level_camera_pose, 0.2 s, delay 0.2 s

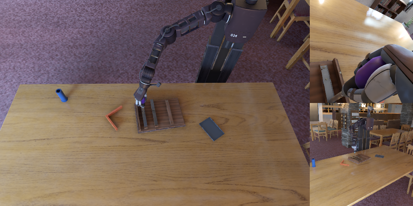R -58 1005 619, 8 100 -5, -61 1 -79, 23, tips 13 20 104, 20 54 104, 5 56 104, -8 34 50, -18 34 43. Base. Camera 1180, 1 85 52, 100 -2 0
R486751405508600495439501421023t500500500i500500500m500500500r500500500l500500500 B500500500

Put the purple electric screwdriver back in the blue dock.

R486752405508600495440501420008t501518495i499496499m500495498r500500498
